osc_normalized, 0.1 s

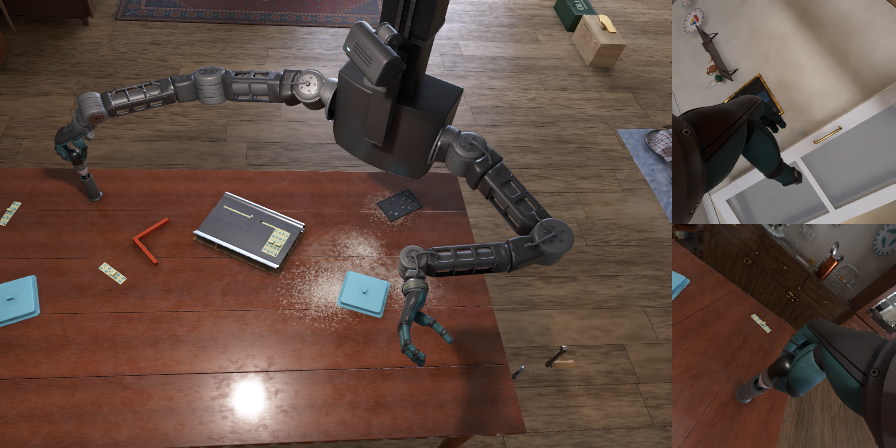R 486 -857 198, -1 -1 -100, 53 -85 1, 28, tips 16 28 124, 20 71 126, 3 70 124, -12 66 122. L 577 390 352, 42 91 0, -91 42 0, 75, tips 15 -2 125, 21 -92 126, 4 -92 125, -12 -92 122. Base. Camera 1118 331 1419, -55 -23 -80, -48 87 8

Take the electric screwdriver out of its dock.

[0.000, 0.003, 0.106, 0.000, 0.000, 0.000, 0.74, 0.000, 0.000, 0.000, 0.000, 0.000, 0.000, 0.000, 0.000, 0.000, 0.000, 0.000, 0.000, 0.000, 0.000, 0.000, 0.000, 0.000, 0.000, -0.56, 0.000, 0.000, 0.000, 0.000, 0.000, 0.000, 0.000, 0.000, 0.000, 0.000, 0.000, 0.000, 0.000, 0.000, 0.000]
